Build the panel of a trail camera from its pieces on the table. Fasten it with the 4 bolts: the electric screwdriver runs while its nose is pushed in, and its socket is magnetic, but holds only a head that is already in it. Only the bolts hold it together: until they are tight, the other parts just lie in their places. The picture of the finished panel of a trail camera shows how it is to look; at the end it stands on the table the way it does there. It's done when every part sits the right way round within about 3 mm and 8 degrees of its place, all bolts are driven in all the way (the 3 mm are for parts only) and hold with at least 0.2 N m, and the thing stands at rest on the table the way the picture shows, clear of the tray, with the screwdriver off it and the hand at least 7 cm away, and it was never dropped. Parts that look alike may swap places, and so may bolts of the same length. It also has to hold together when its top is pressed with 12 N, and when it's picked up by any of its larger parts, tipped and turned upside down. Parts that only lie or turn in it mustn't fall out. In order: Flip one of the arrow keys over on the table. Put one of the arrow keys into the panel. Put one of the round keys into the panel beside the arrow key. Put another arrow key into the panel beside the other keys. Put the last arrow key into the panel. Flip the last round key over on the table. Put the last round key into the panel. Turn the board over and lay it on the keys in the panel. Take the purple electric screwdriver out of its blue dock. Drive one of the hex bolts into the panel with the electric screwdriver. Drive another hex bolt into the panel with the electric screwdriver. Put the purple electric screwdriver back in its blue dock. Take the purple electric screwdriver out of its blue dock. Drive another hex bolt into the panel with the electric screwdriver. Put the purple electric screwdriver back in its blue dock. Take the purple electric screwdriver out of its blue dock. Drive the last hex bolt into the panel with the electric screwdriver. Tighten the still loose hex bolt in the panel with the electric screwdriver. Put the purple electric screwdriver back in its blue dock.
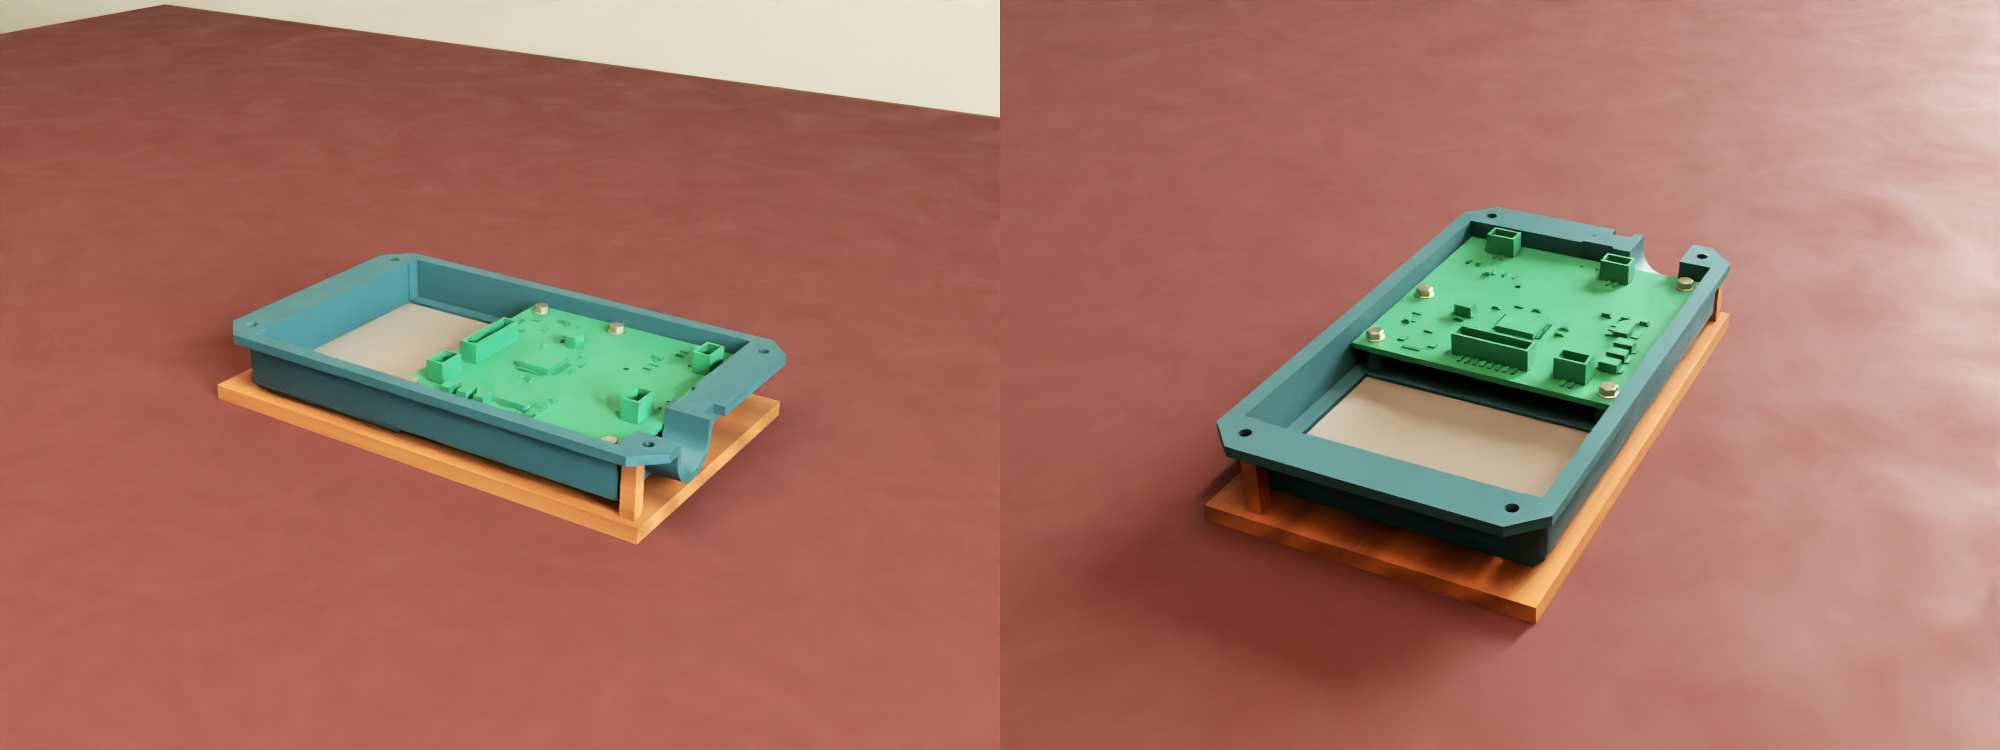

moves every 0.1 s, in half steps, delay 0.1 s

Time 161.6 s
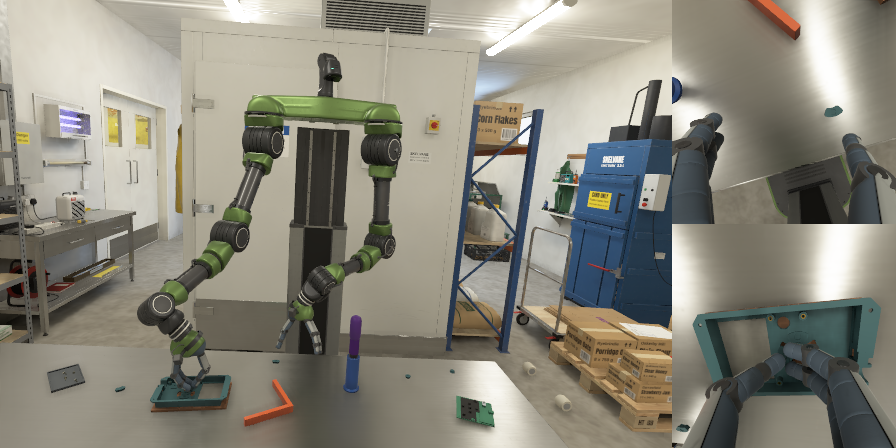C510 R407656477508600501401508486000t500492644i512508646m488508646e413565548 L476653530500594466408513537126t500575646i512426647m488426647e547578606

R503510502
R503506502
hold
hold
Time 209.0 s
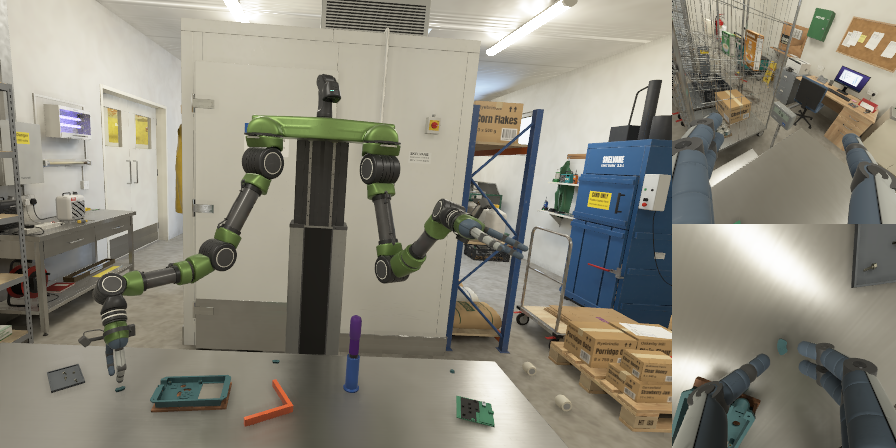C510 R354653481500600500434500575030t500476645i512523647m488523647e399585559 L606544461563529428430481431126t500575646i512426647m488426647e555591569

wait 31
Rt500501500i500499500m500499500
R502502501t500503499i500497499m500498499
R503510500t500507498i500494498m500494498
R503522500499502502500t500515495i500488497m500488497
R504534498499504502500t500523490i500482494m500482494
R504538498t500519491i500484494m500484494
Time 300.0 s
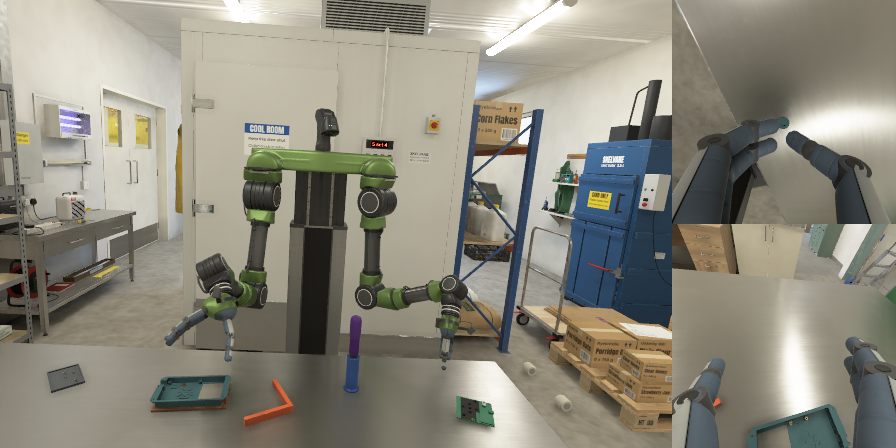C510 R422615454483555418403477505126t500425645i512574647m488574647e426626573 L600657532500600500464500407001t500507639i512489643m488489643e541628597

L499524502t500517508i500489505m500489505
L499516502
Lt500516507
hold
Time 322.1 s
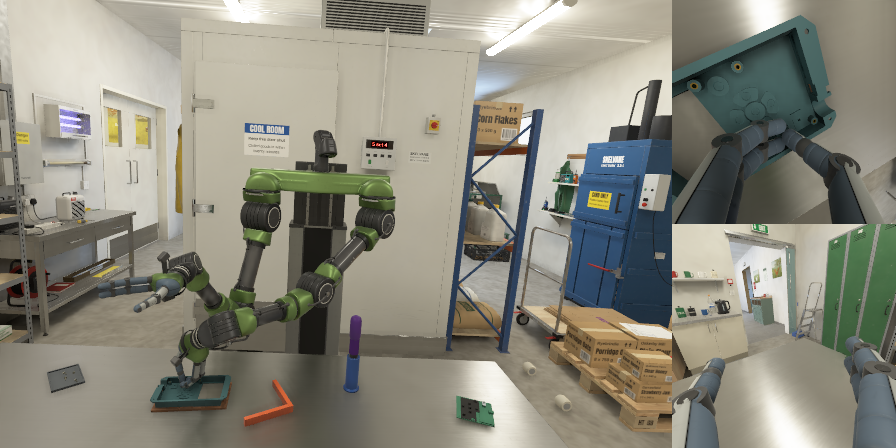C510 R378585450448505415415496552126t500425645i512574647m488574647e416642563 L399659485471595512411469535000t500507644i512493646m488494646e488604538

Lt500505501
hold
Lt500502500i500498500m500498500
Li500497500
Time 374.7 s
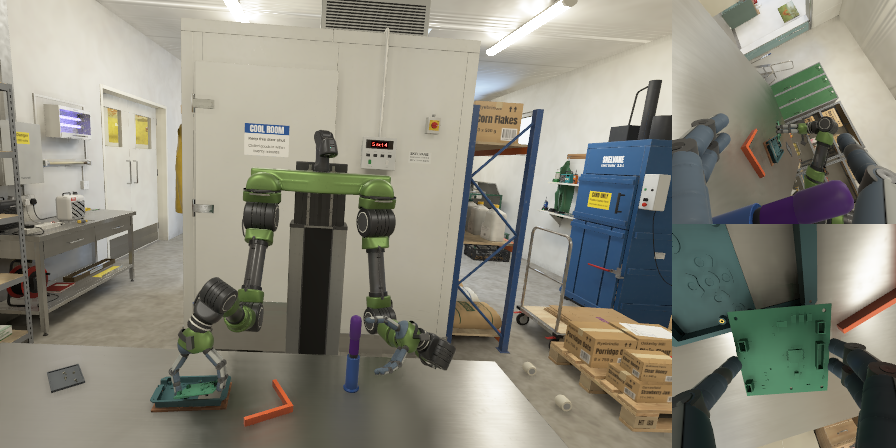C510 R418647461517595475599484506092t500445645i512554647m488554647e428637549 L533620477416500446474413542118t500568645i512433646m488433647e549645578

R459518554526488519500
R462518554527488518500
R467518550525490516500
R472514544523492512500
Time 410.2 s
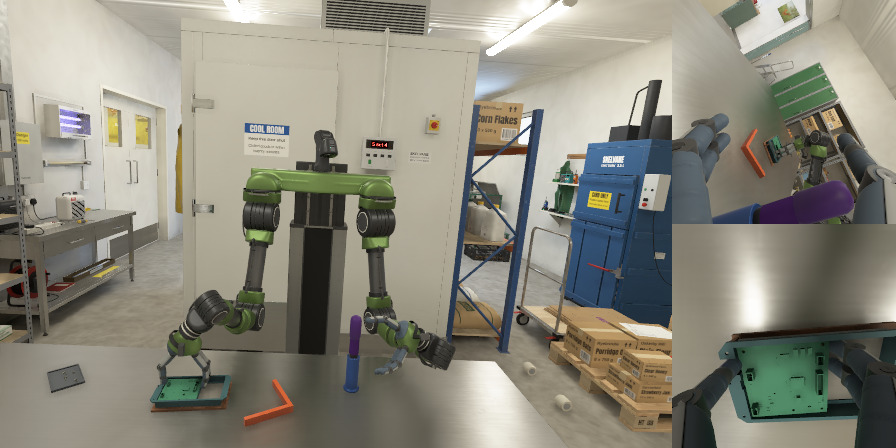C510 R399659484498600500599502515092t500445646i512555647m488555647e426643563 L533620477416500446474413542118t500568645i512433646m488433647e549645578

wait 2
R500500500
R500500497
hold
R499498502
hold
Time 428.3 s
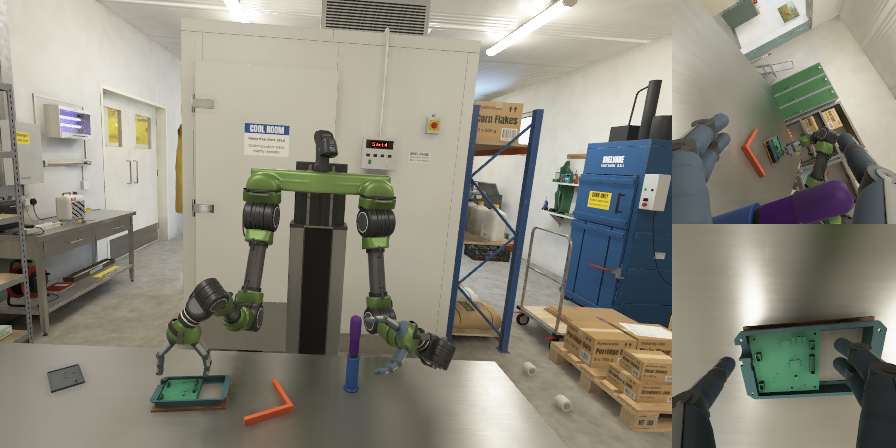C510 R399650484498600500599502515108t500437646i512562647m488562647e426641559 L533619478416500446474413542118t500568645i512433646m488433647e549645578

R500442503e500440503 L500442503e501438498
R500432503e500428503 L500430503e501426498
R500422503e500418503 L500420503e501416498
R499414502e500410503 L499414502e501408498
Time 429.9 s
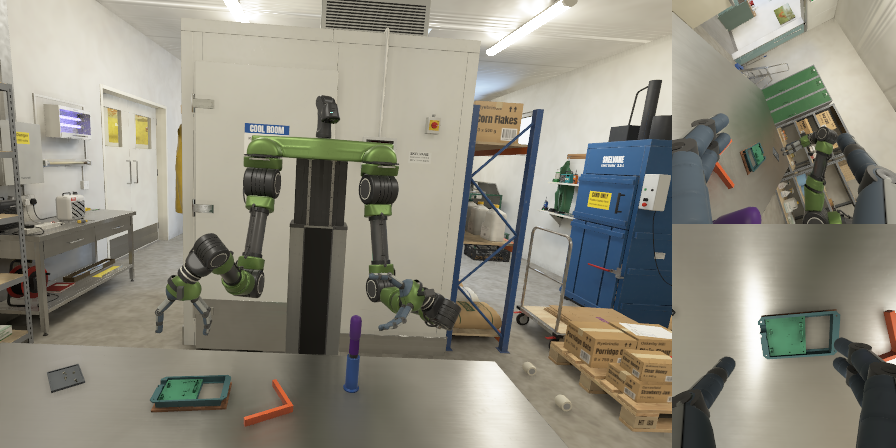C510 R399619484498600500599502515108t500437646i512562647m488562647e426610559 L533588478416500446474413542118t500568645i512433646m488433647e549614578

hold
hold
R502498501t500501500 L500498503500500497500
R509496502500496500500t500504501i500497501m500497501 L504500501499498494500
R522494504500492500500t500509501i500494501m500493501 L510502497500494487500
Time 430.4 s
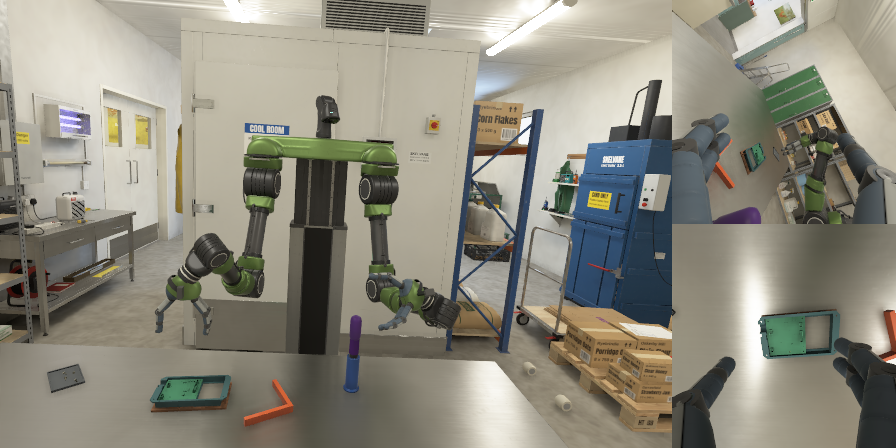C510 R399618484498600500599502515108t500437646i512562647m488562647e426610559 L533588478416500446473413542118t500568645i512433646m488433647e549614578

R542492507500484500500t500515501i500488501m500488501 L516506492501488476500
R563488509500476500500t500519501i500486501m500485501 L521510488502482464500
R588486513500466500500t500519499i500484500m500485500 L528514483503476452500
R605484516500458500500t500490499i500506499m500506499 L533518480503470442500
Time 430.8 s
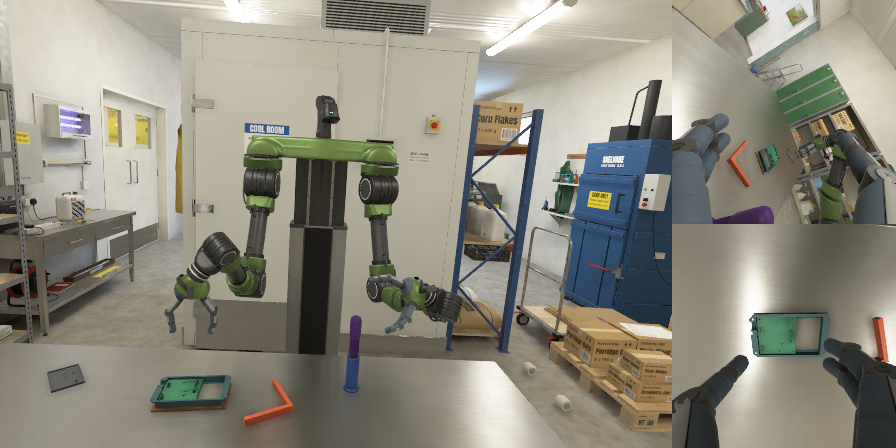C510 R406617485498600500597502525077t500455647i512549648m488548648e428610560 L535590476420512441458418539118t500568645i512433646m488433647e550614578

R618482516501454498500i500510498 L536520475503466435500
R625478516501452498500t500493499i500503499m500503499 L539522474503464430500
R626476515501450498500t500496499i500503499m500503499 L538522473504464428500
R628478516500450497500t500498499i500501499 L539524472504464428500
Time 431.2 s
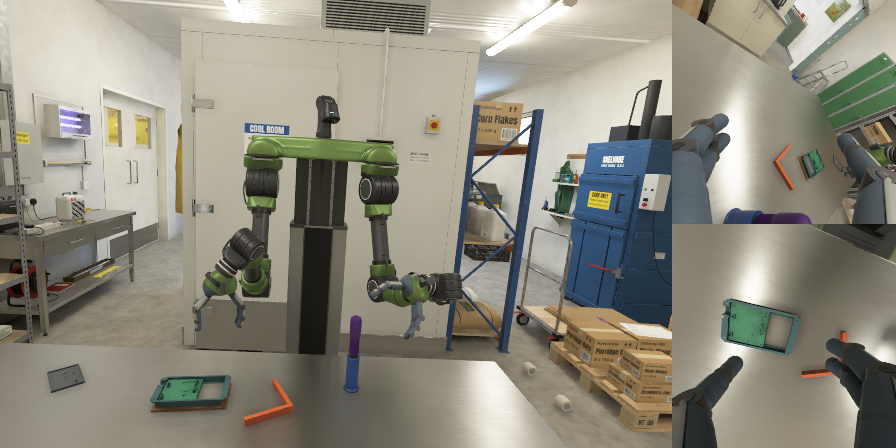C510 R426614487498600499587502549088t500447646i512552647m488552647e433611564 L542594471442539429426439527118t500568645i512433646m488433647e550614578

R625480516500450497500t500498500i500501500m500501500 L537524470504462428500
R624480515501450498500 L539524472504464428500
R624480515501450498500t500509500i500493500m500493500 L539524472503464430500
R625480516501450498500t500518500i500487500m500487500 L537524470503466432500
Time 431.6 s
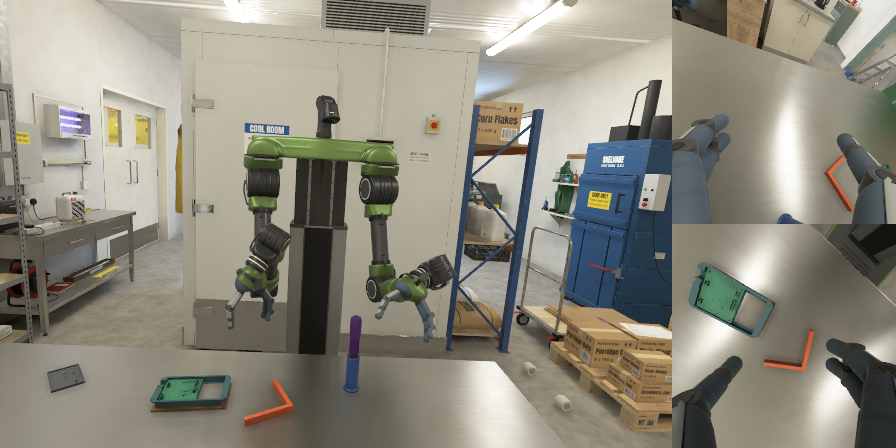C510 R446611489498600499570502571091t500445646i512553647m488553647e438611565 L549599466477558422404473508118t500568645i512433646m488433647e549614578

R628480516501450498500t500528497i500479499m500479499 L532522474503468440500
R630478517500450497500t500528495i500477498m500477498 L526518479503474450500
R631478515500450497500t500489500i500506500m500506500 L518512486502480464500
R628480516501450498500t500487502i500506501m500507501 L513506492501488476500
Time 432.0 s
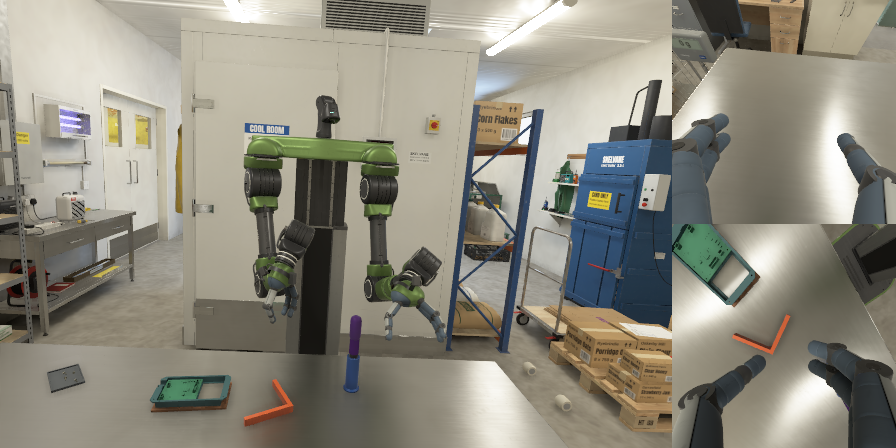C510 R467608492498600499547502588040t500474643i512531646m488531646e445610564 L555603461510561422401506491118t500568645i512433646m488433647e546614577

R628480516501450498500t500481502i500514501m500514501 L507502498
R625480516501450498500t500498500i500501500m500501500
R625480516502450497500t500497500i500503500m500502500 L499500502500498497500
R625480516501450496500t500501500i500499500m500500499
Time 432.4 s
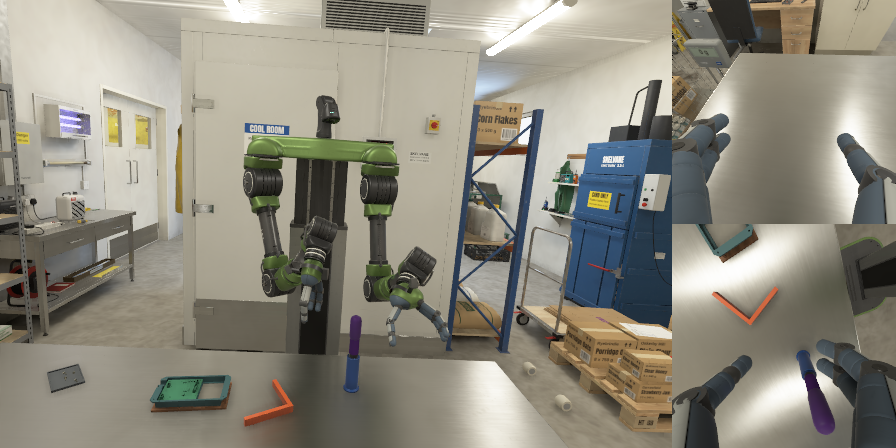C510 R488605494499600499521501598069t500456646i512543647m488543647e453608562 L556604460518560422402513487118t500568645i512433646m488433647e545614577

R622480517500452497500m500500499
R618482516500454497500
R605484513501460498500t500505499i500496499m500496500
R587486510501466498500t500510499i500492499m500492500 L499498502
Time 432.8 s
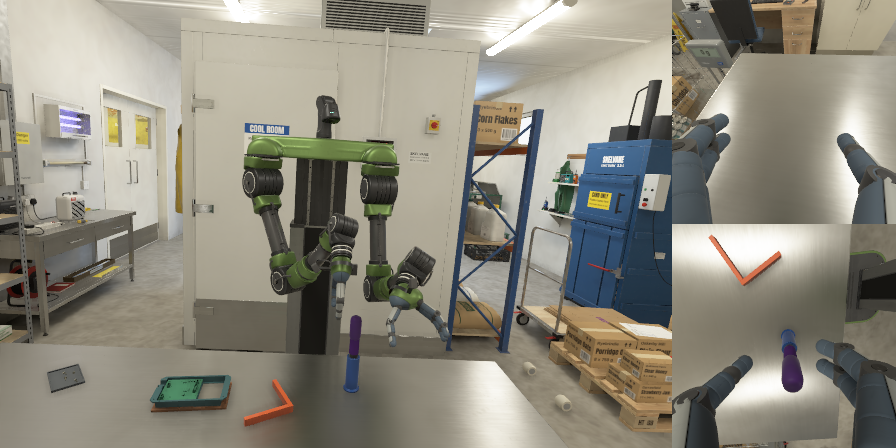C510 R508602497499600500494500600069t500457646i512542647m488543646e461604561 L556604460519560422402514487118t500568645i512433646m488433647e545614577

R562488507500476497500t500514498i500489499m500489499
R541490506500484497500t500497500i500502500m500501500
hold
R508496503t500491501
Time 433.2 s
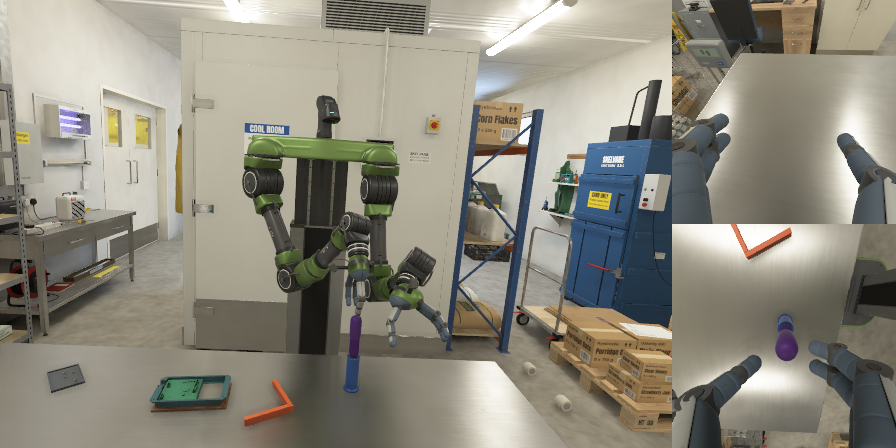C510 R519600498500600500480500598055t500464645i512536646m488536646e467601559 L557604460519560422402514487118t500568645i512433646m488433647e545614577

R500498503500498500500
hold
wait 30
R499502502
R499510502
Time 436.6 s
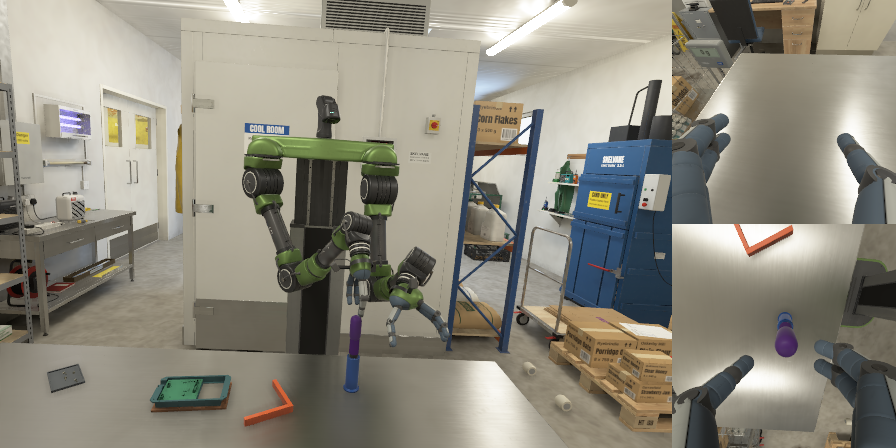C510 R520600498500600500479500598065t500458645i512541646m488540646e468601559 L557604460519560422402514487118t500568645i512433646m488433647e545614577

R499526502
R499544502
R499560502t500503500i500498500m500498500
R499570502t500507500i500495500m500495500
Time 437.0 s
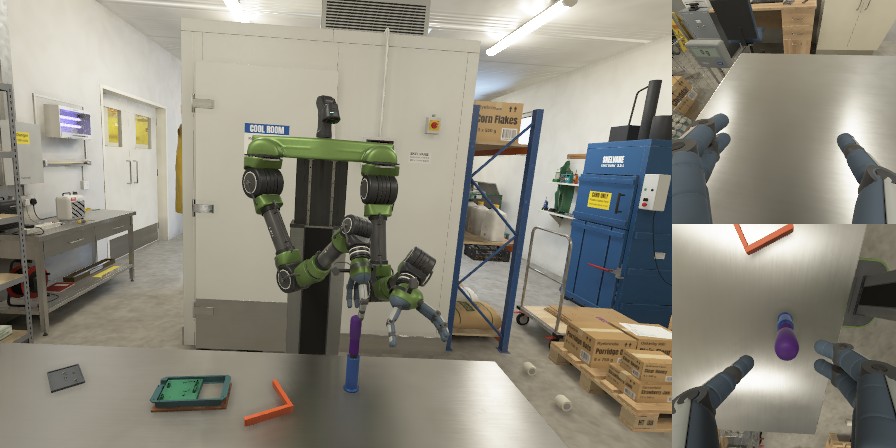C510 R520604498500600500479500598065t500458645i512541646m488540646e467602560 L557604460519560422402514487118t500568645i512433646m488433647e545614577

R500578503t500514498i500489499m500489499
R499582504t500524494i500481497m500481497
R498582506t500520495i500483497m500483497
R496576505t500492502i500504501m500504501
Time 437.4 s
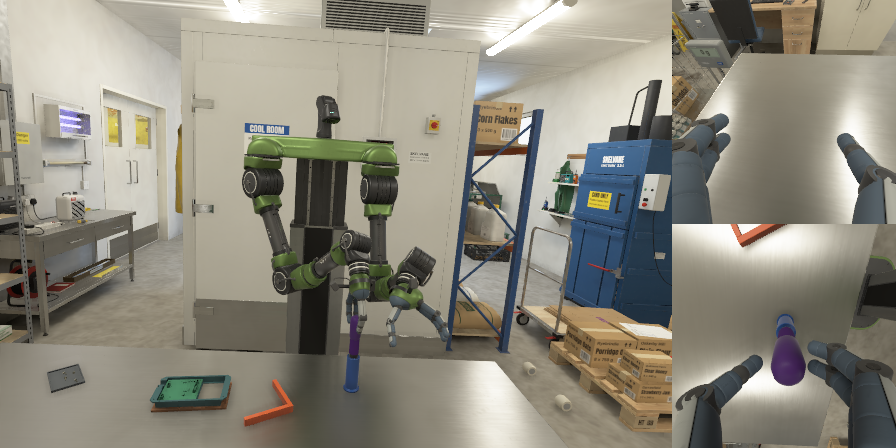C510 R520616498500600500479500598041t500472643i512530645m488530645e462605564 L557604460519560422402514487118t500568645i512433646m488433647e545614577

R496566505t500487504i500507502m500508502
R498554503t500487504i500507502m500508502
R499534502t500498501i500501501m500501501
R499520502i500499500
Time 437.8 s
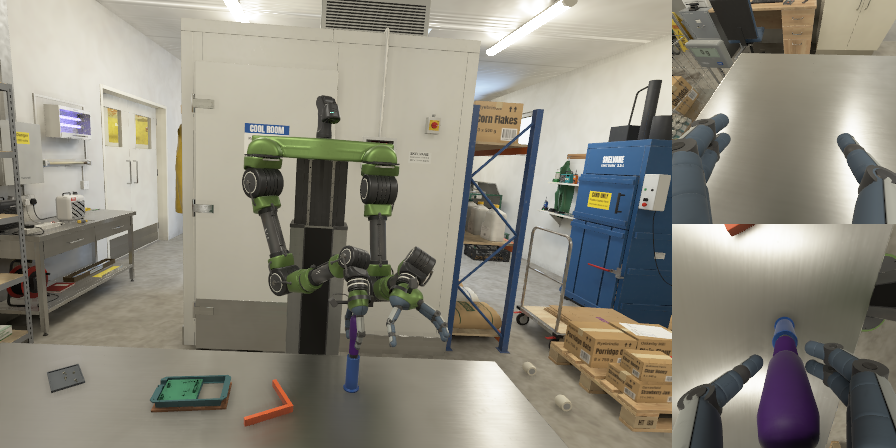C510 R520627498500600500479500598047t500467645i512531646m488531646e458608568 L557604460519560422402514487118t500568645i512433646m488433647e545614577

R497512500
Rt500502500i500499500m500499500
Rt500501500
hold
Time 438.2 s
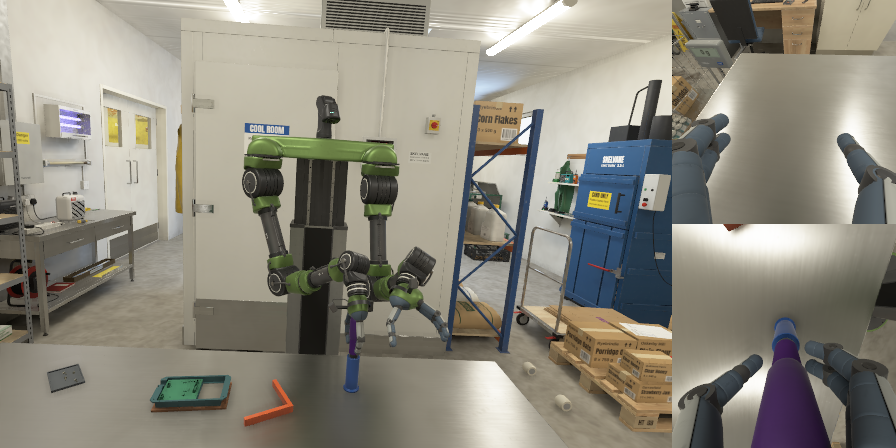C510 R520630498500600500479500598045t500468646i512531646m488531647e457609569 L557604460519560422402514487118t500568645i512433646m488433647e545614577

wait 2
Rt500503500i500498500m500497500
Rt500505500i500495500m500495500
Rt500505500m500495500
Rt500505500i500495500m500495500
Rt500505500i500495500m500495500
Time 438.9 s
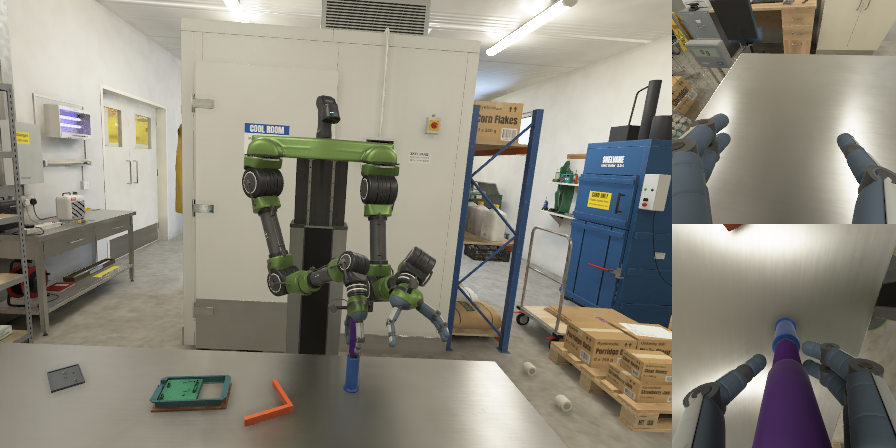C510 R520631498500600500479500598037t500473646i512527646m488527647e457609569 L557604460519560422402514487118t500568645i512433646m488433647e545614577

Rt500505500i500495500m500495500
Rt500505500i500496500m500495500
Rt500505500i500496500m500495500
R499498502t500505500i500495500m500499500
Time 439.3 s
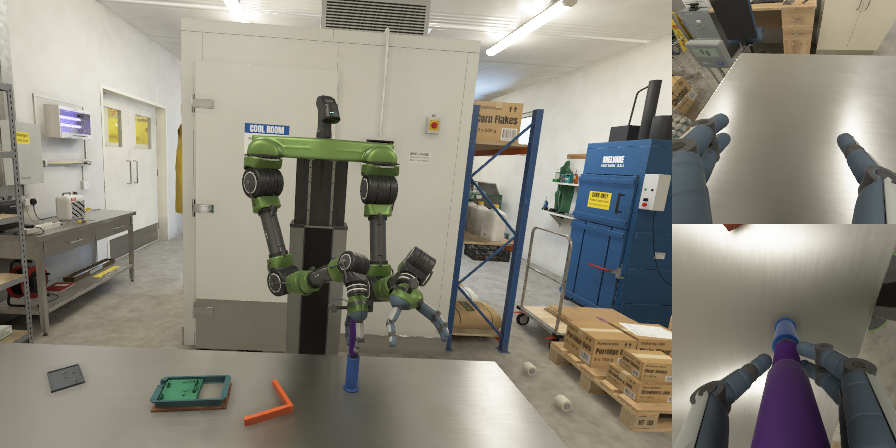C510 R520631498500600500479500598026t500479646i512522646m488521647e457609569 L557604460519560422402514487118t500568645i512433646m488433647e545614577

Rt500503499i500498500m500497499
Rt500514494i500489496m500488496
Rt500525487i500480492m500478491
Rt500529484i500476489m500475489
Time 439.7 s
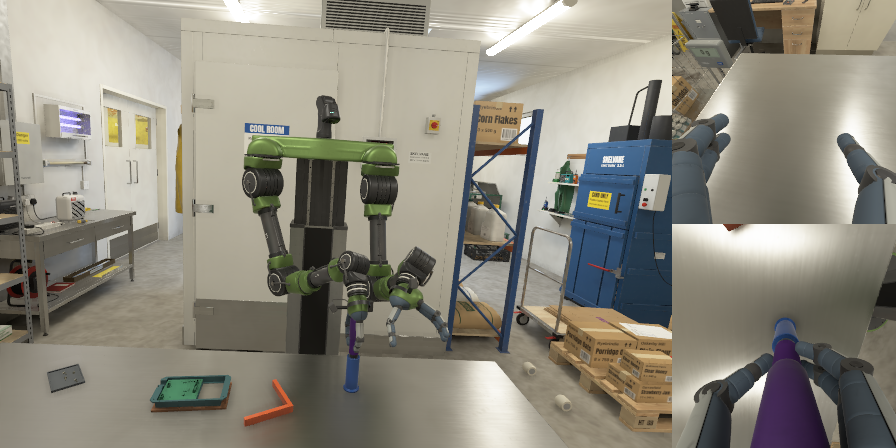C510 R520631498500600500479500598021t500482645i512520647m488520647e457609569 L557604460519560422402514487118t500568645i512433646m488433647e545614577

hold
Rt500527486i500475489m500475489
hold
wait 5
Rt500520491i500481493m500480493
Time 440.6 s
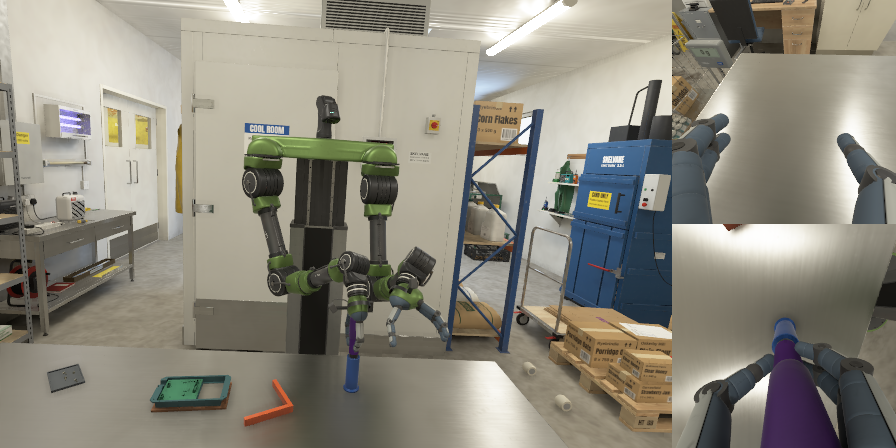C510 R520631498500600500479500598019t500484644i512520646m488519646e457609569 L557604460519560422402514487118t500568645i512433646m488433647e545614577

Rt500507497i500493498m500493498
Rt500499500i500501500m500501500
Rt500498500i500502500m500502500
Rt500498500i500502500m500502500
hold
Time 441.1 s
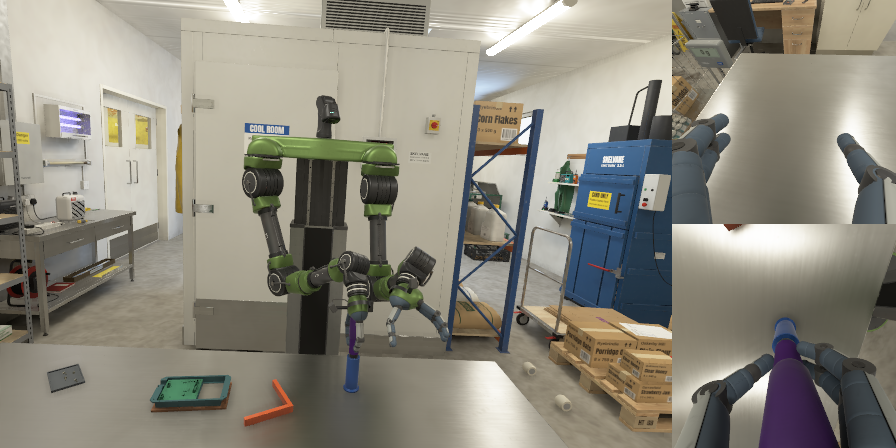C510 R520630498500600500479500598024t500481644i512522647m488522647e457608568 L557604460519560422402514487118t500568645i512433646m488433647e545614577

Rt500496500i500503500m500503500
Rt500494501i500504500m500504500
R496500502t500494501
Ri500501500
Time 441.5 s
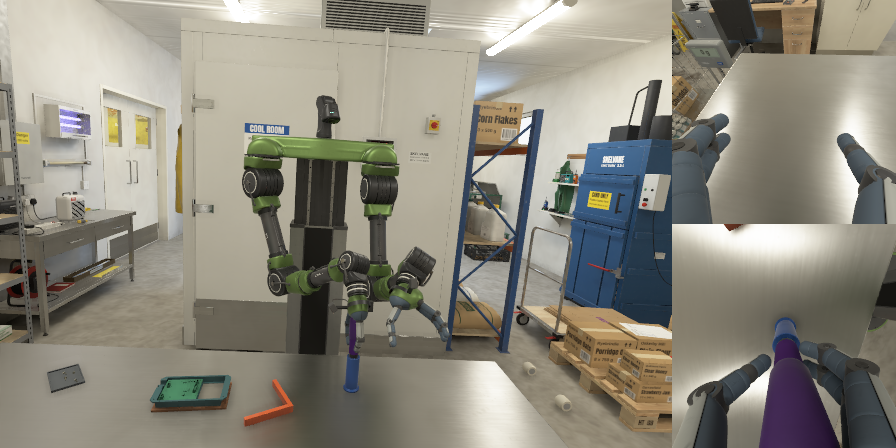C510 R520630498500600500479500598032t500476645i512526647m488525647e457608568 L557604460519560422402514487118t500568645i512433646m488433647e545614577

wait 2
R496500502
hold
Rt500499501
hold
Rt500499500
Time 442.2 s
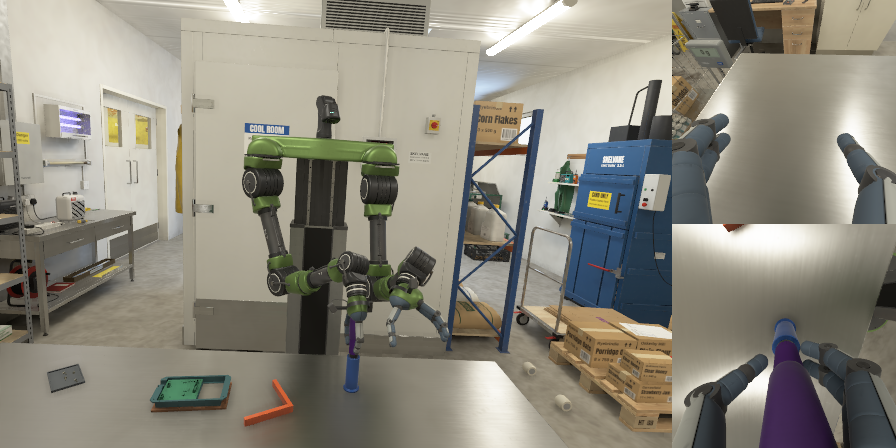C510 R519631498500600500479500598036t500473646i512526647m488526647e457609569 L557604460519560422402514487118t500568645i512433646m488433647e545614577

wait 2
Rt500505500i500494500m500494500
hold
Rt500505500i500494500m500494500
Rt500505500i500494500m500499500
Rt500505500i500494500
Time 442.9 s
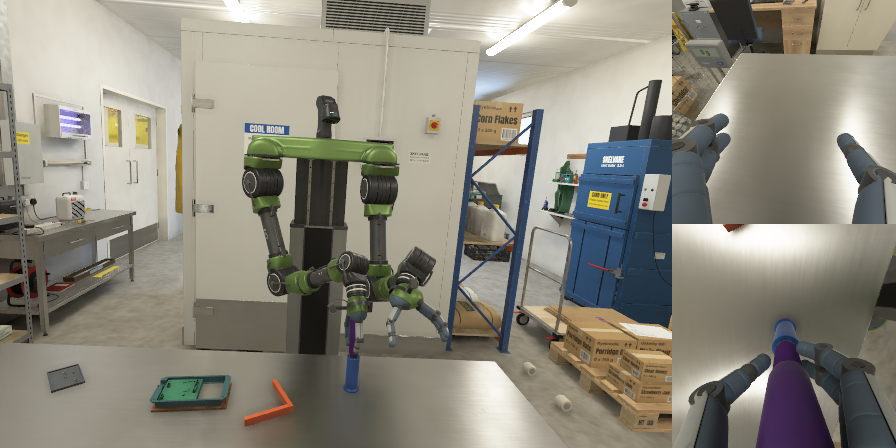C510 R519631498500600500479500598027t500477646i512521647m488522647e457609569 L557604460519560422402514487118t500568645i512433646m488433647e545614577

Rt500505500i500499499m500500499
Rt500504498i500495498m500494498
Rt500515493i500485494m500485495
Rt500525487i500476490m500477491
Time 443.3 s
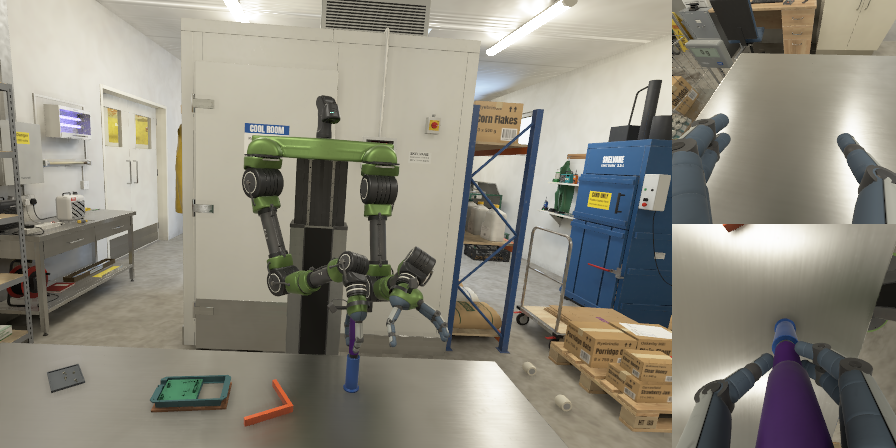C510 R519631498500600500479500598023t500481646i512520647m488522647e457609569 L557604460519560422402514487118t500568645i512433646m488433647e545614577

Rt500529485i500474489m500475490
Rt500528485
hold
hold
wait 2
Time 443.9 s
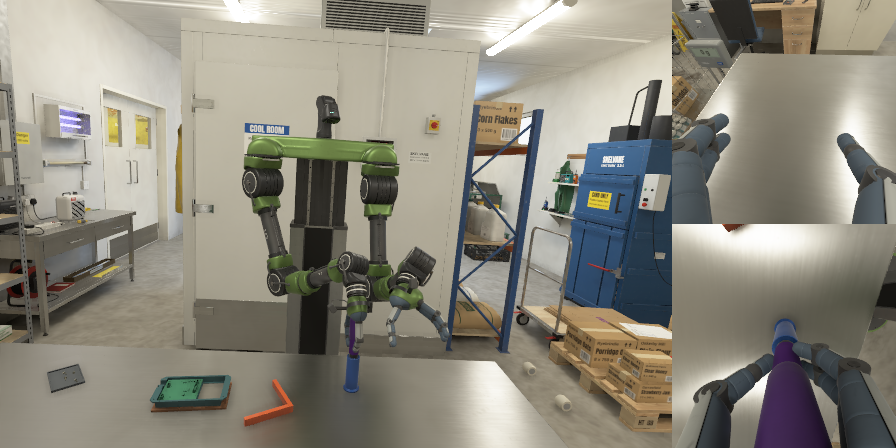C510 R519631498500600500479500598019t500483644i512518646m488520646e457609569 L557604460519560422402514487118t500568645i512433646m488433647e545614577

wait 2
R499492502
R499488502
R497474500
R497460500
R497444500
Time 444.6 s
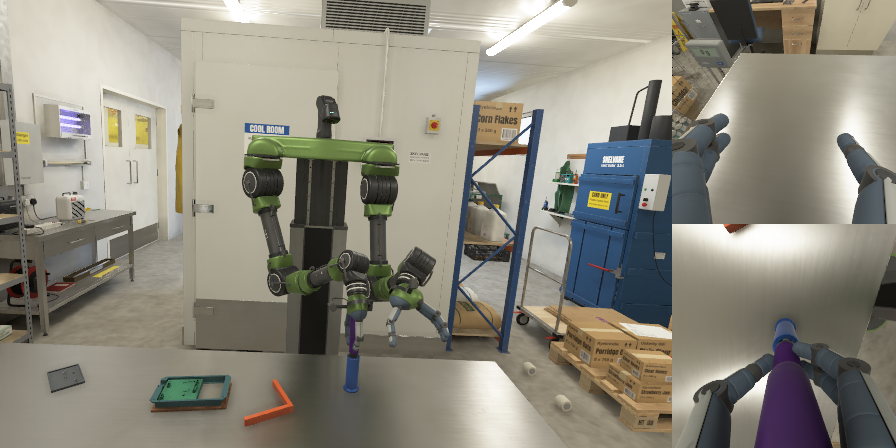C510 R519629498500600500479500598019t500483644i512518646m488520646e457608568 L557604460519560422402514487118t500568645i512433646m488433647e545614577

R499428502
R500416503
R502404501
R500406503
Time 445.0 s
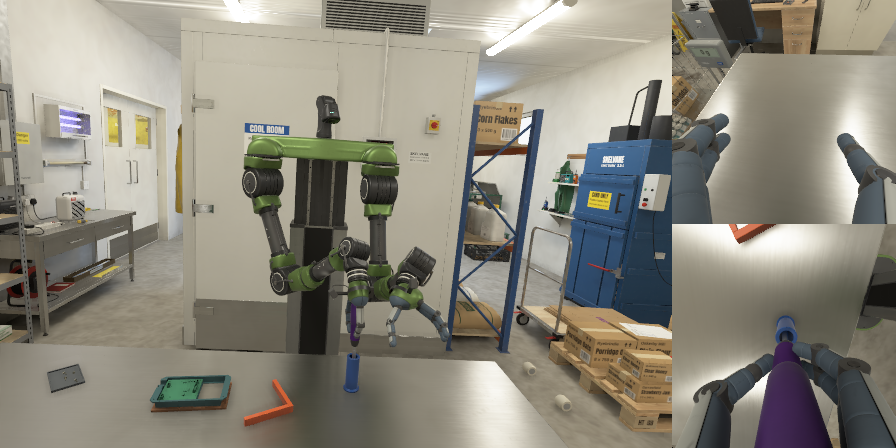C510 R520618498500600500479500598019t500483644i512518646m488520646e460607566 L557604460519560422402514487118t500568645i512433646m488433647e545614577

R499408502
R498426503
R496444502
R496468502
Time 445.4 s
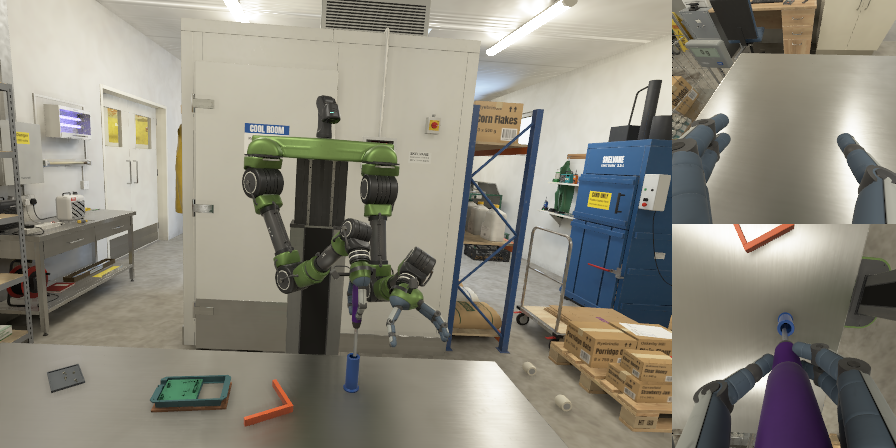C510 R520604498500600500479500598019t500483644i512518646m488520646e466603561 L557604460519560422402514487118t500568645i512433646m488433647e545614577

R498482503
hold
hold
hold
hold
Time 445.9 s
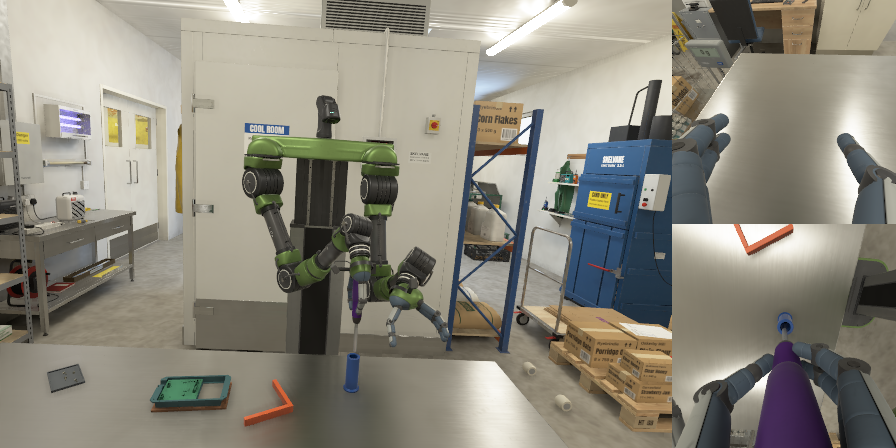C510 R520602498500600500479500598019t500483644i512517646m488520646e467601560 L557604460519560422402514487118t500568645i512433646m488433647e545614577

hold
hold
hold
hold
hold
hold
hold
Rt500527486
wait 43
Ri500475489
hold
hold
hold
R492498501
R483500500500502500500
R464502501500506500500
R444502501500510500500
R420504500500516500500
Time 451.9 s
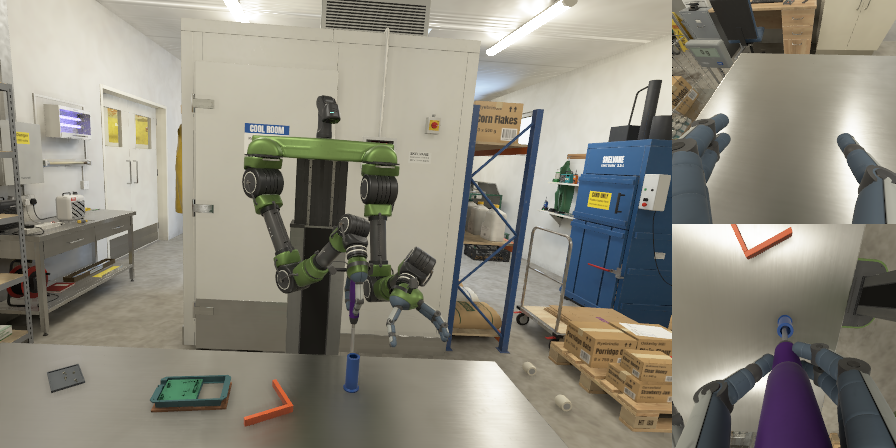C510 R517602497500600500481500598019t500483644i512517646m488520646e466602560 L557604460519560422402514487118t500568645i512433646m488433647e545614577

R397504498500520500500
R381506496500522500500
R370508497500524500500
R367510498500524500500
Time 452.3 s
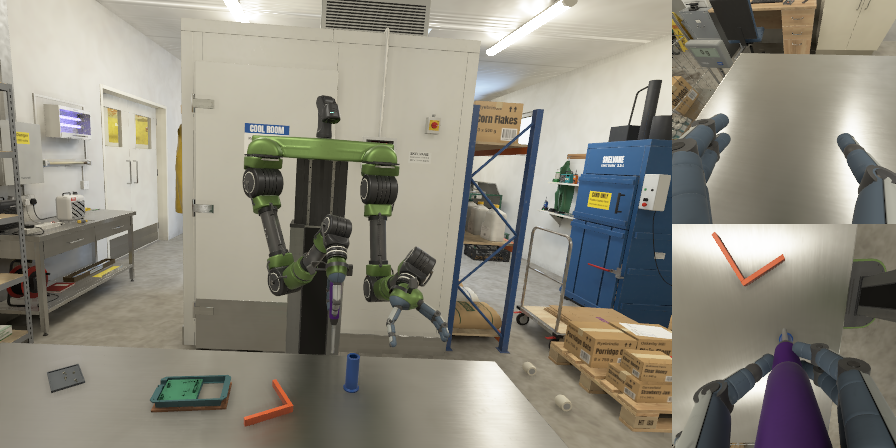C510 R500603497500600500492500600019t500483644i512517646m488520646e459606562 L556604460519560422402514487118t500568645i512433646m488433647e545614577

R365510497500526500500
R364512495500526500500
R365512497499526502500
R368512496499526502500
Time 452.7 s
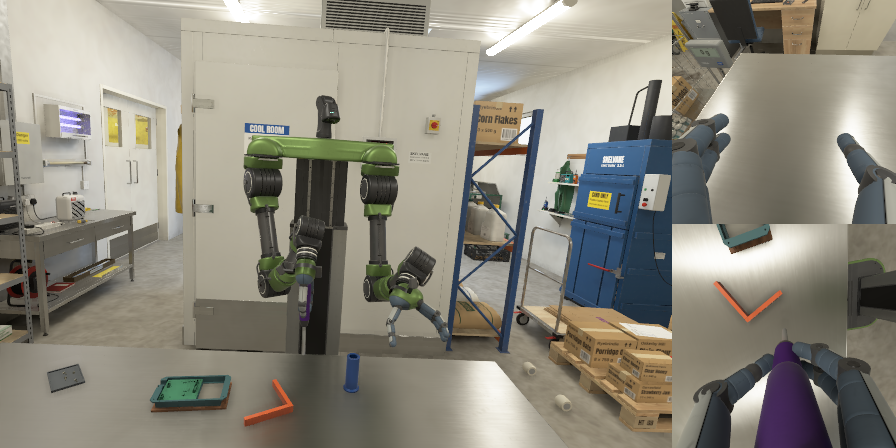C510 R479606495501600500506500600019t500483644i512517646m488520646e448610565 L556604460519560422402514487118t500568645i512433646m488433647e545614577

R371512496500526503500
R371512496502526501500m500476490
R368512496500524500500
R367510498500524500500
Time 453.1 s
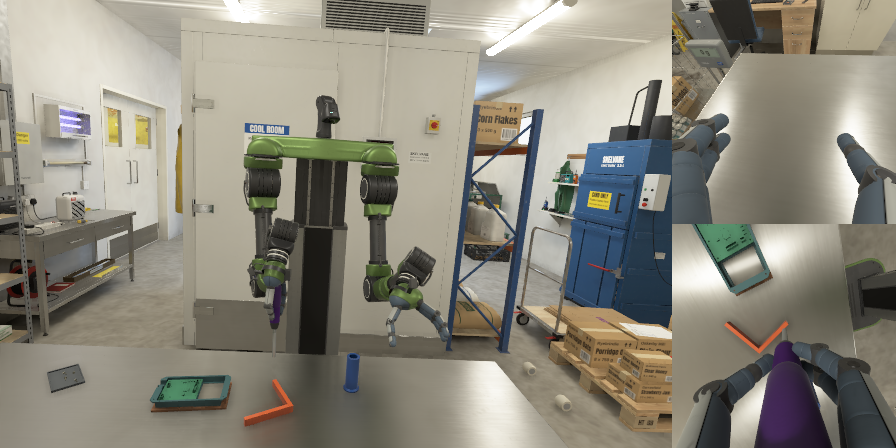C510 R457608494501600500520500598019t500483644i512517646m488520646e440612569 L556604460519560422402514487118t500568645i512433646m488433647e545614577

R367512498499524502500
R369510502499526502500
R370510503499526502500
R370510500499526502500
